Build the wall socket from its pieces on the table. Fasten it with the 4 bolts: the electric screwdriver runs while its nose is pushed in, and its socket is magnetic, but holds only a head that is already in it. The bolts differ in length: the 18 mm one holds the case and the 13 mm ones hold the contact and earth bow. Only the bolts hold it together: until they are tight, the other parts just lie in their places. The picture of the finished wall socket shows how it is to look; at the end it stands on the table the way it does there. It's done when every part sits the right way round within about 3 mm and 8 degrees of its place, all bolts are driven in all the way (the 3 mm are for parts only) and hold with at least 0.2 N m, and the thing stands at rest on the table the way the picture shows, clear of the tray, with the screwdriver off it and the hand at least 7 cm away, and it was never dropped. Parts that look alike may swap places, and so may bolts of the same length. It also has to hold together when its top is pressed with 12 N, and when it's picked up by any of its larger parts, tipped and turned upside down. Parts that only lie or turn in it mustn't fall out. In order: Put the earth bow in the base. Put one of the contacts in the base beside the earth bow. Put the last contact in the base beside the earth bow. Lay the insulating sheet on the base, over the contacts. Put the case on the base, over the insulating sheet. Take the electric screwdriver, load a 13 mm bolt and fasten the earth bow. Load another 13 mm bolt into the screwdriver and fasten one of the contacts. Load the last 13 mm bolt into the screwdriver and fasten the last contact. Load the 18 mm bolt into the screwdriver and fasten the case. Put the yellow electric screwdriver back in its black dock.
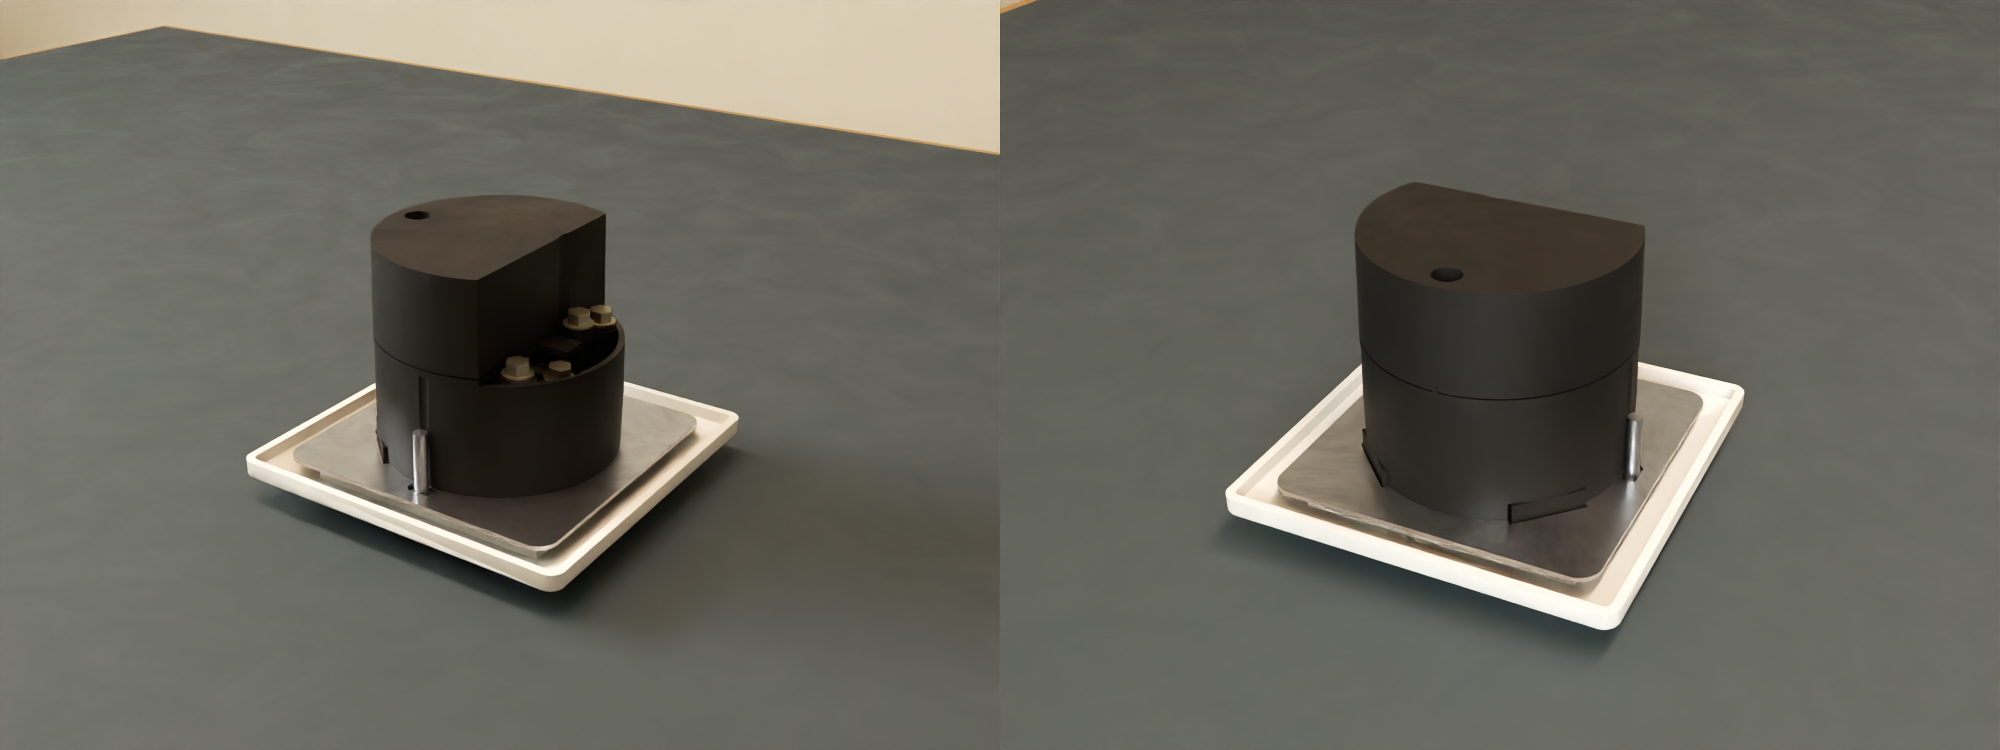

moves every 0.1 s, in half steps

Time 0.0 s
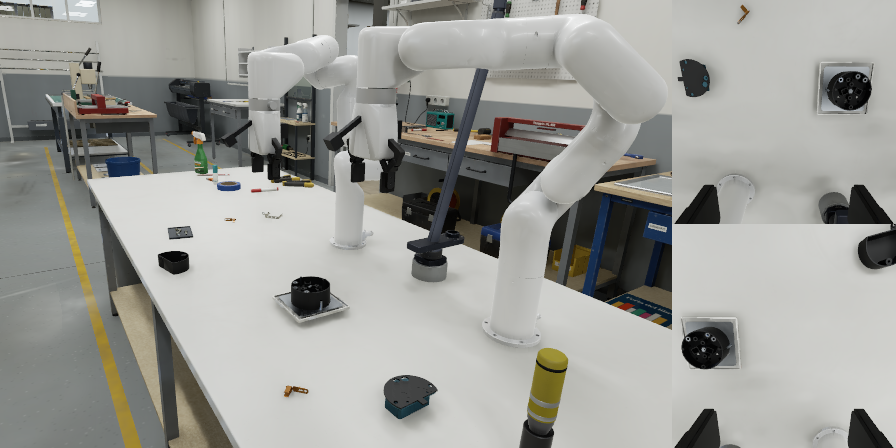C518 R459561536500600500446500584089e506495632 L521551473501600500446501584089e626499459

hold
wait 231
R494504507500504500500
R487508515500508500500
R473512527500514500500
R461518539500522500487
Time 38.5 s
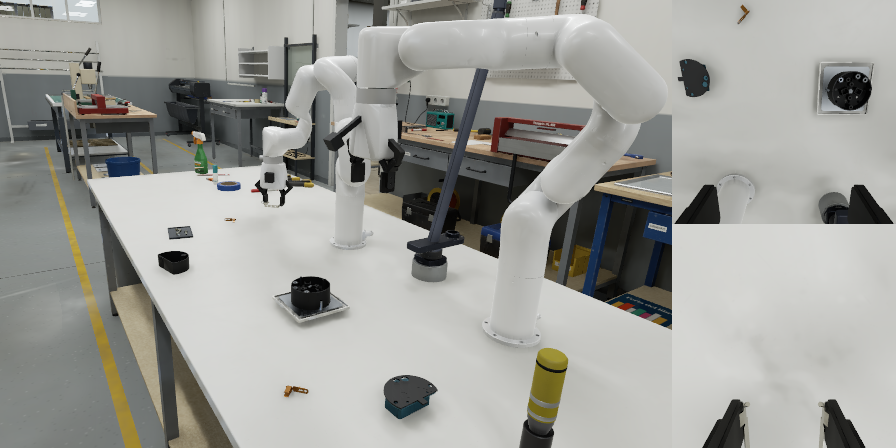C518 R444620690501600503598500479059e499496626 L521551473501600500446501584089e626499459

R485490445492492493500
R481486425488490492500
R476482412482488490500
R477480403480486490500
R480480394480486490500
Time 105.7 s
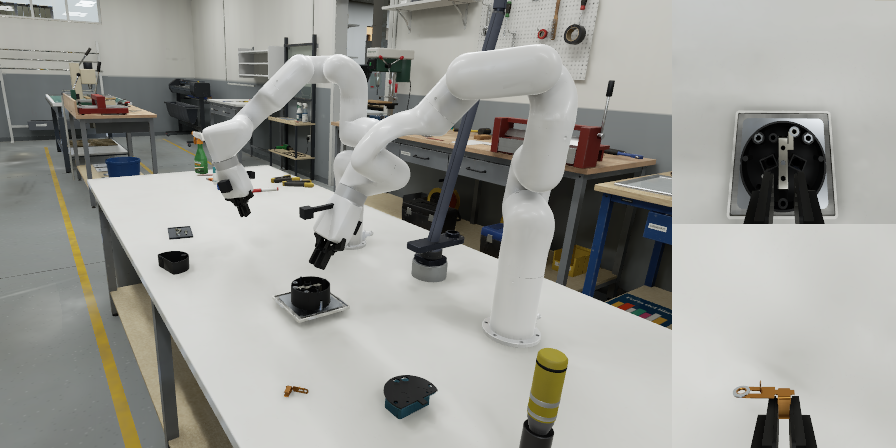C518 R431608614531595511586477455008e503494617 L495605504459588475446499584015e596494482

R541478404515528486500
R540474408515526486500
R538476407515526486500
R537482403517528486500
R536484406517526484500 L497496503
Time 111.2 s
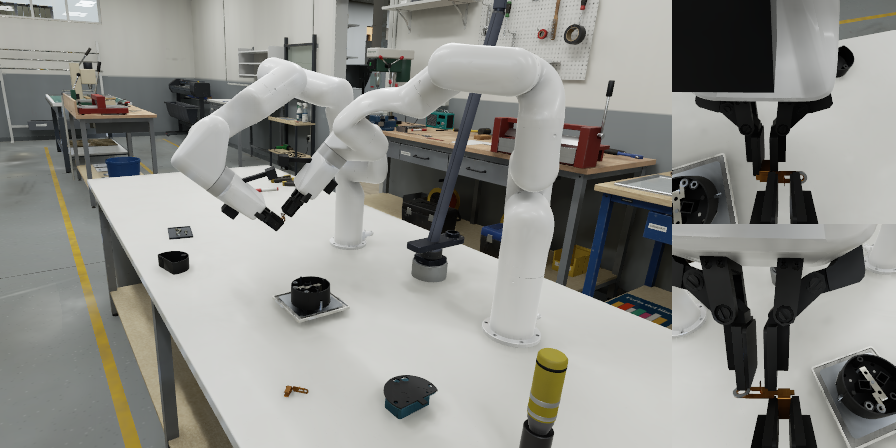C518 R467589529573564523524508403008e491509580 L474582534439579493477491597009e590495486

L492512500
hold
L499502498
hold
L500500500500500500491
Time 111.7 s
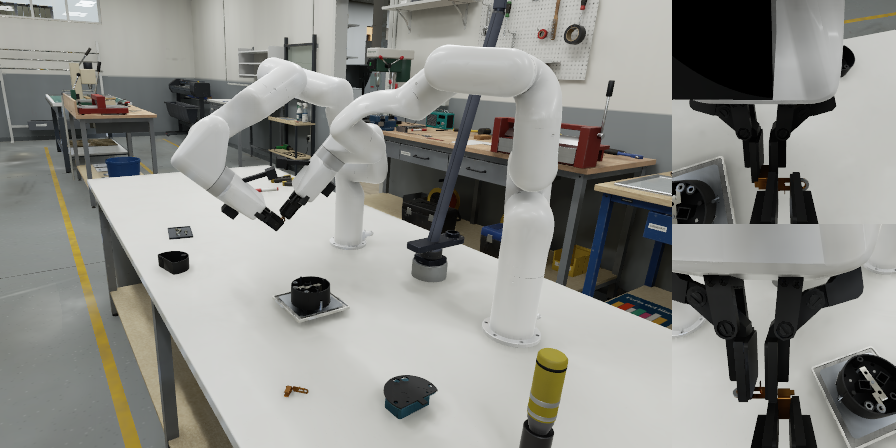C518 R467589529573564523524508403008e491509580 L473583534439579493477490597009e589495486

hold
hold
hold
hold
hold
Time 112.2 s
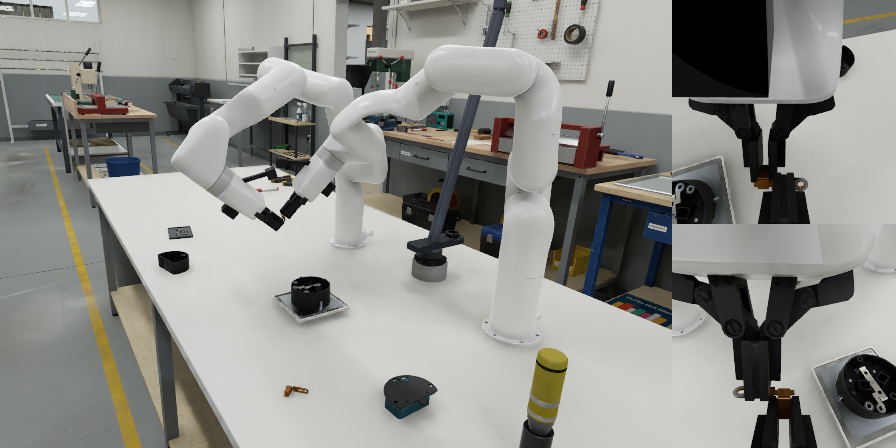C518 R467589529573564523524508403008e491509580 L473583534439579493477490597000e589495486

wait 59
R500500500500500500514
R500500500500500500510
hold
hold
hold
hold
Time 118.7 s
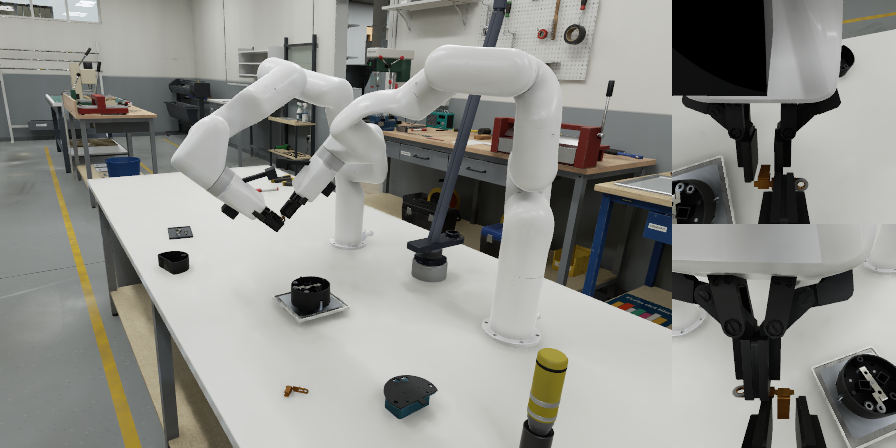C518 R467589529573564523524508403018e491509580 L473583534439579493477490597000e589495486

hold
R497496497
R493492496
R485486495
R476480497500502500500
R466474502500504500500
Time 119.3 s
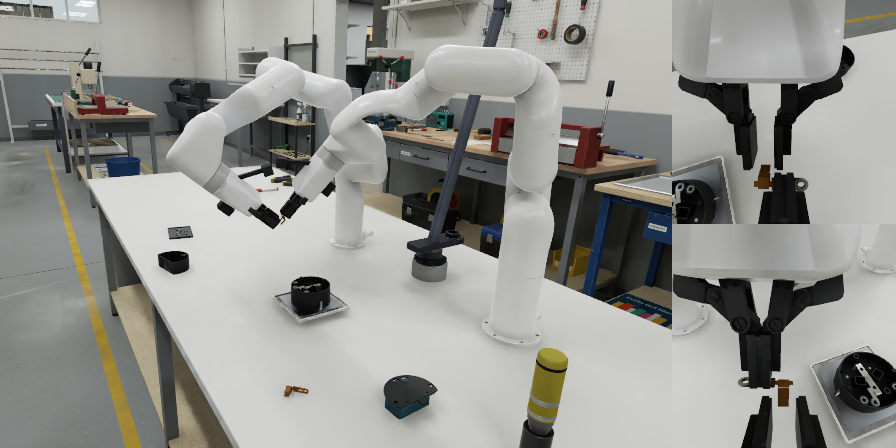C518 R464587528573564523523508403018e490510579 L473583534439579493477490597000e589495486

R459470511500506500500
R460472523501510498500 L501502496504494499500
R464474531501512498500 L505504491509488497500
R466480536500512500500 L508508481514478494500
R475484534500510500500 L510510474522468490500
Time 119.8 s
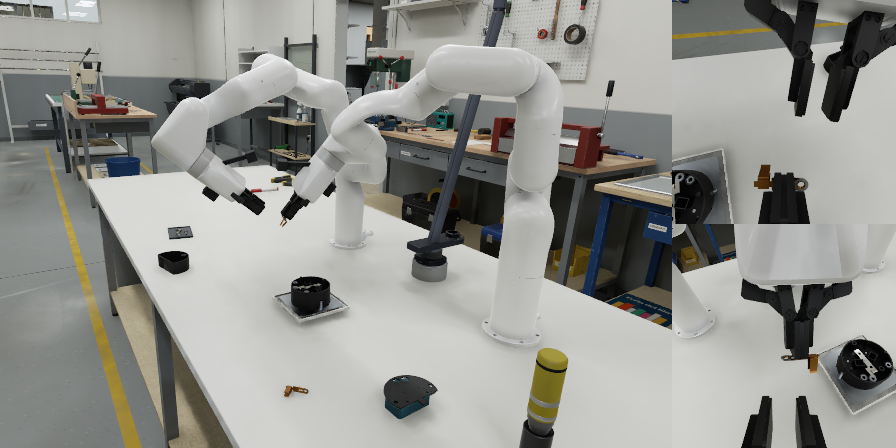C518 R454579535575564516515507401018e486510582 L474584532441581493468485594000e589495486

R484492526500508500500 L514514469529458488500
R490496518 L513516464535448488500
R493496508500502500500 L515520463536444486500
L515520458534442485500
R500502500 L516516459532442484500
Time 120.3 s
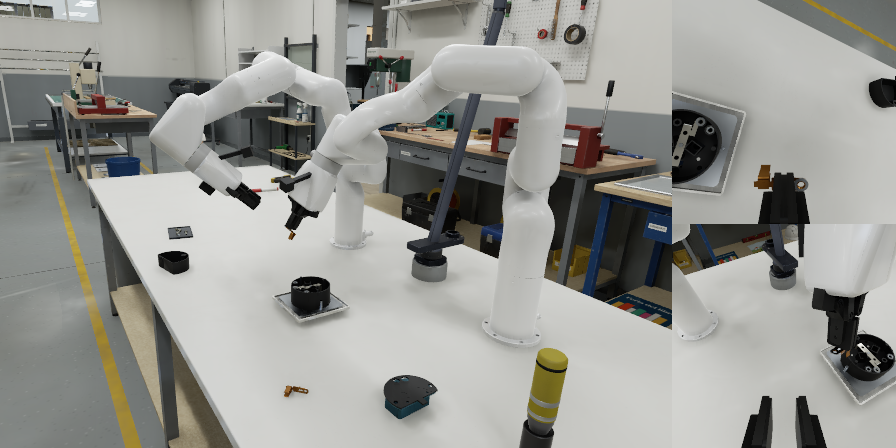C518 R451578539576564513510508401018e486509584 L478589523455589494428467561000e591495484

L519516464530442484500
L520516462525440485500
L520516462524440484500
L518514461524438484500
L516514461522436484500
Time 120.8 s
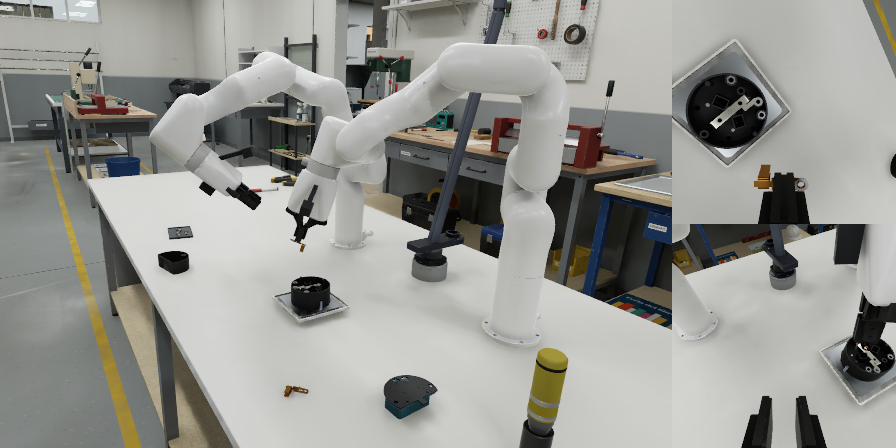C518 R451578539576564513511508401018e486509584 L483593513471596496404471503000e592494483

L514514460518438482500
L515514457516436482500
L515514457514436481500
L515516458511434483500
L517518463510438482500
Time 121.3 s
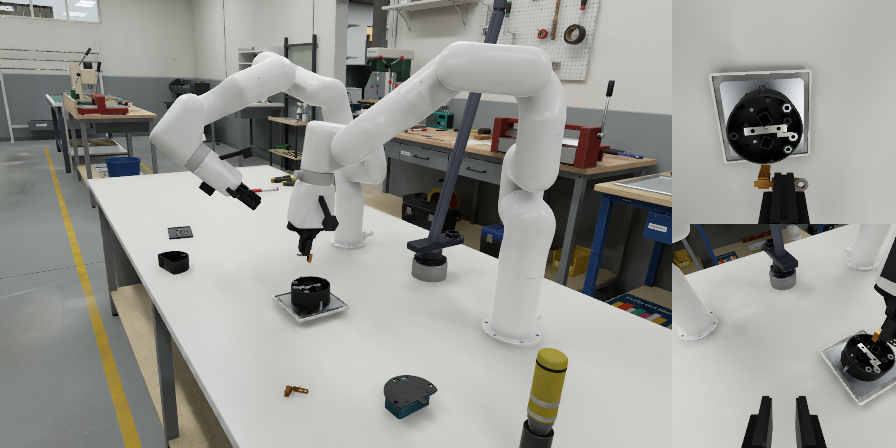C518 R451578539576564513511508401018e486509584 L487597502489599498418490444000e590495482

L518520468507444483500
L511526470504452487500
L511538476503462489500
L508540488502478494500
L502536492501490498500
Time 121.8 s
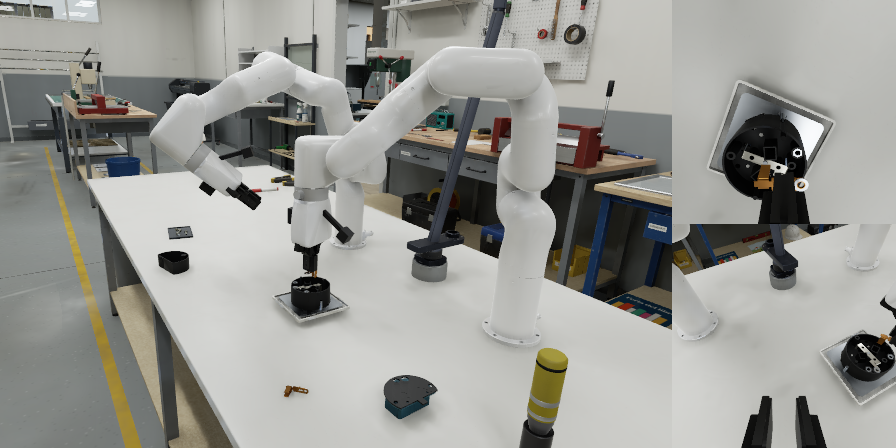C518 R451578539576564513511508401018e486509584 L490605495500600500445500417000e585496482

L502528499
L500518500500498500500
L500510500
hold
hold
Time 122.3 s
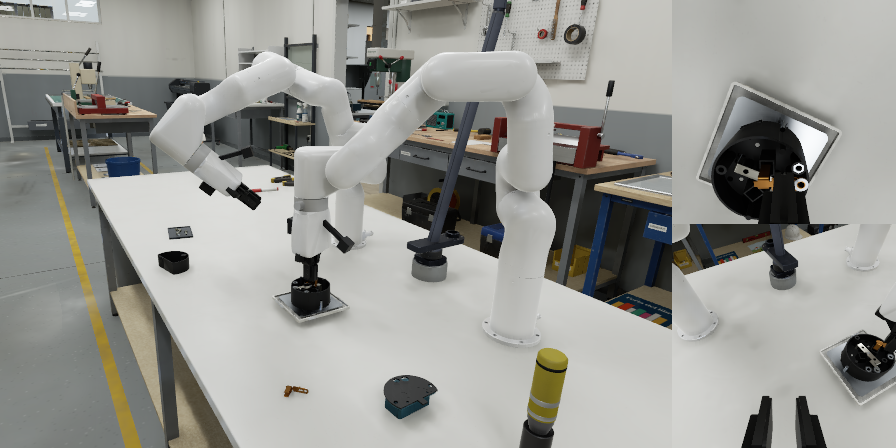C518 R451578539576564513511508401018e486509584 L490609495501600500446501416000e582497482

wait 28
L500502500
L500506500
L500510500
L500512500
L500512500
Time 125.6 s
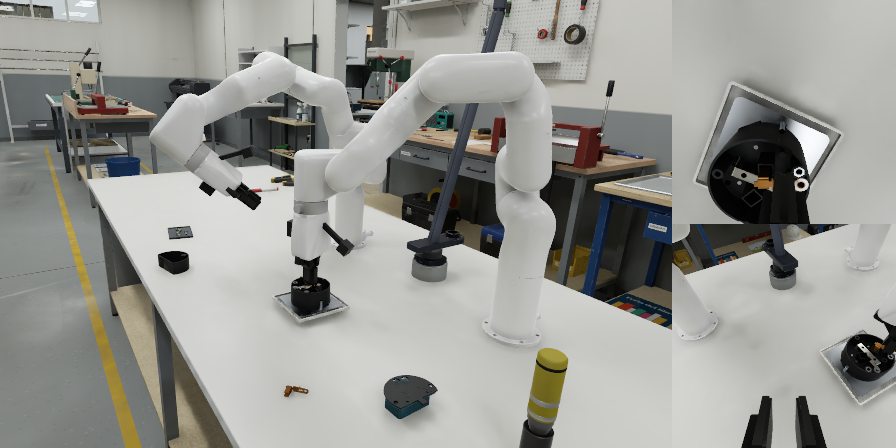C518 R451578539576564513511508401018e486509584 L490611495501600500446501416000e581497482

L502512501
L502510501
L500510500
L498510499
L500510500
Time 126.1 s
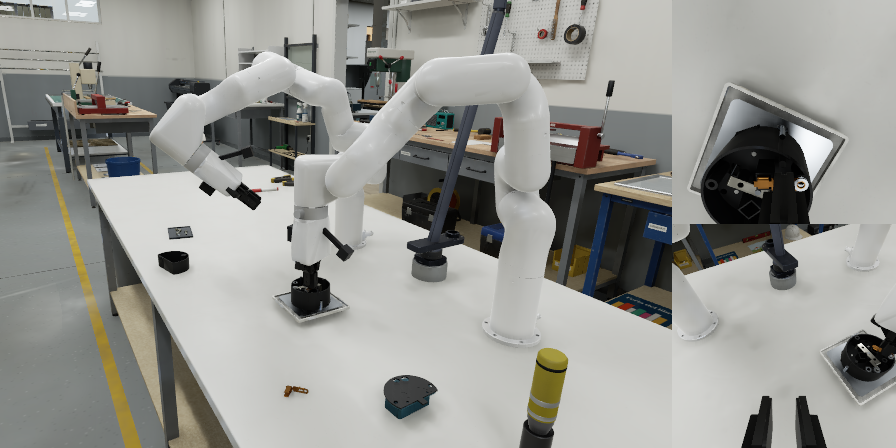C518 R451578539576564513511508401018e486509584 L490614495501600500446501416000e580498482

hold
L502504501
hold
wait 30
L500500500498498499500
L498500499
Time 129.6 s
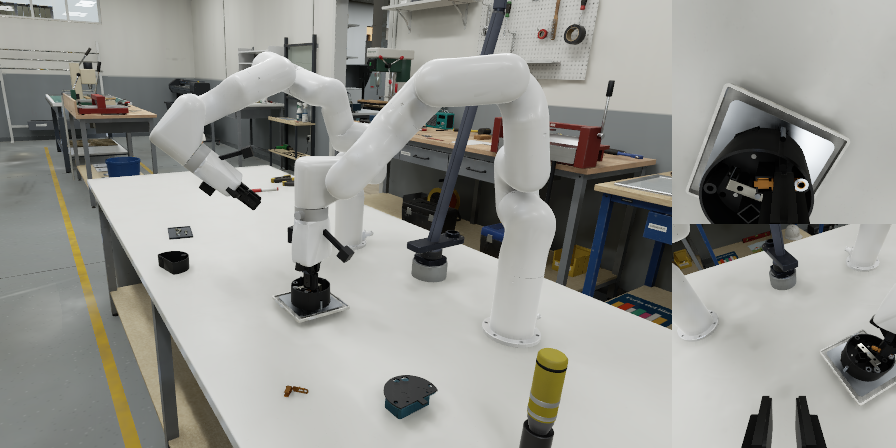C518 R451578539576564513511508401018e486509584 L491615495501600500447500415000e579498482

hold
L499502498
hold
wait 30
L501502498501500504500
hold
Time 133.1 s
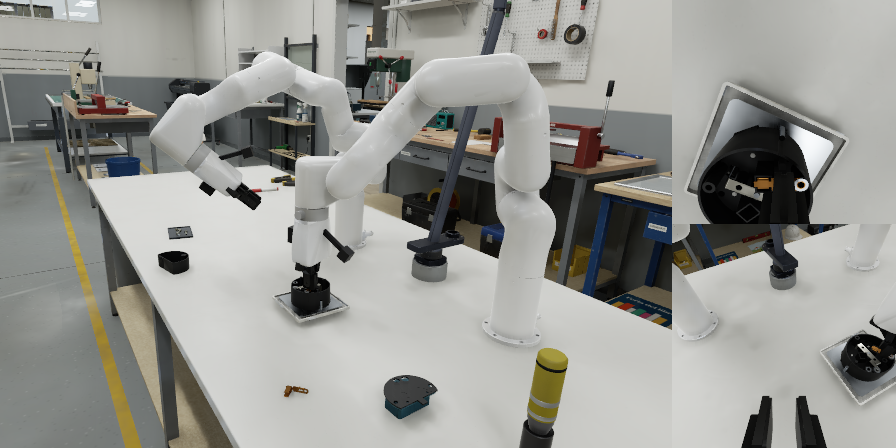C518 R451578539576564513511508401018e486509584 L490615495499600500447499415000e579498482

hold
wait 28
L501502498500500500514
hold
L501502498500500500506
hold
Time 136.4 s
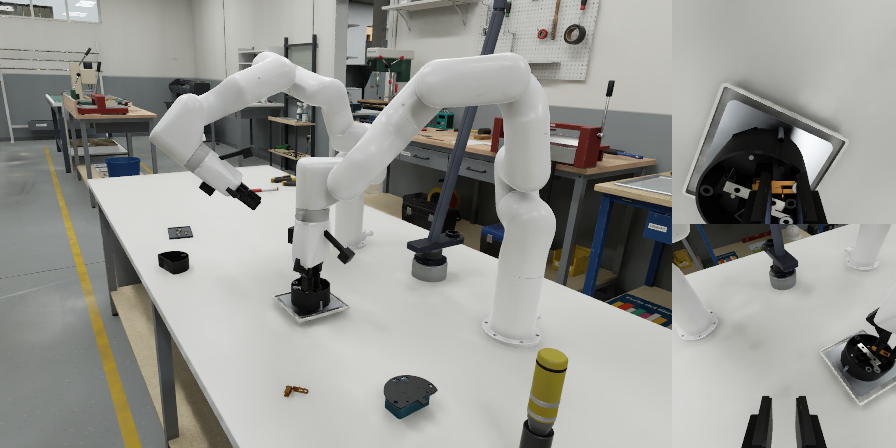C518 R451578539576564513511508401018e486509584 L490615494499600500447500415020e580498482

hold
hold
hold
hold
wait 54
L500498500
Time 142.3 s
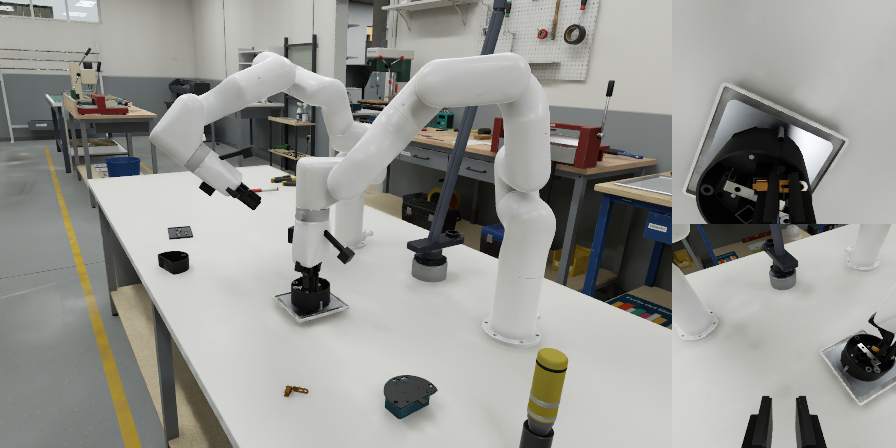C518 R451578539576564513511508401018e486509584 L490615494499600500447499415007e580498482

L499494502
L499488502
L499480502
L499472498500498500500
L499464489500494500500
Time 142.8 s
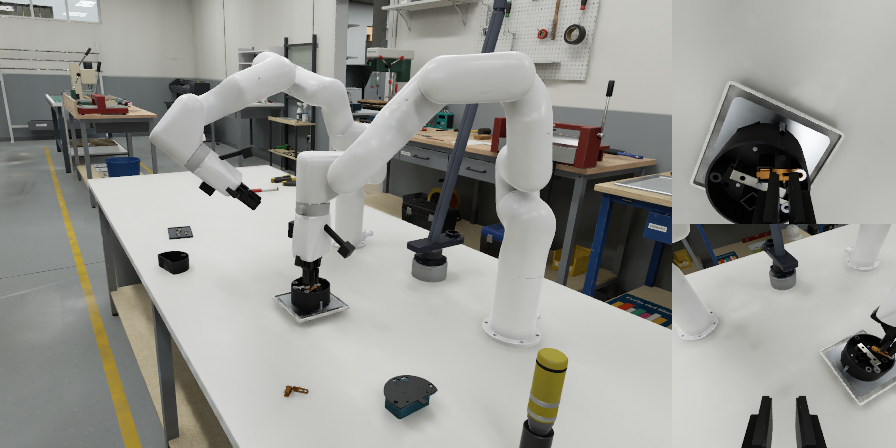C518 R451578539576564513511508401018e486509584 L490611495498600500447499415007e582497482

L501464477500484500500
L497470461500472500500
L496486444500460500515
L496504424501448498500
L496518415502440499500
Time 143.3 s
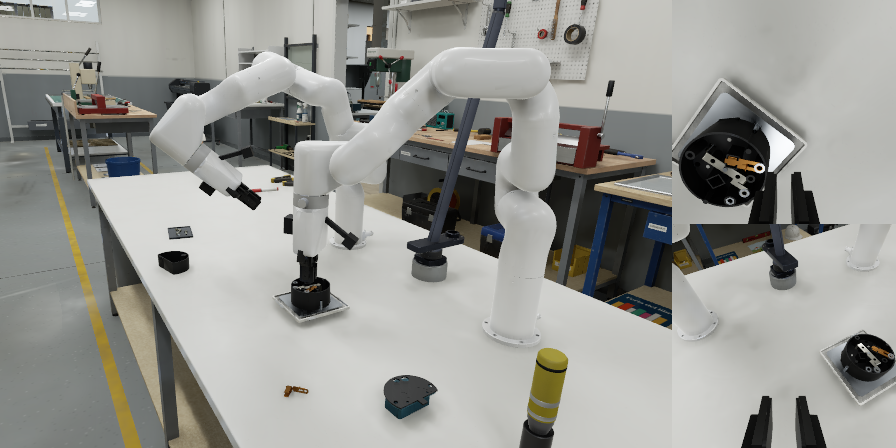C518 R451578539576564513511508401018e486509584 L490605485498600500469499405011e585496480

L495524405502434499500
L494522408500434500500
L492524408500432500500
L492524408500434500500
L493524406500434500500
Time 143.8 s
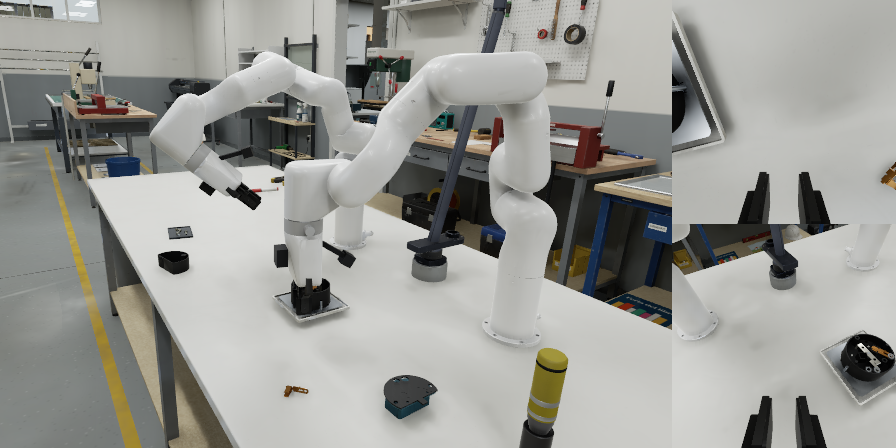C518 R451578539576564513511508401018e486509584 L488612458499600500535500407022e578498476

L492524408500434500500
L490524409502434501500
L489526411502432501500
L493526412500434500500
L493524419500438500500
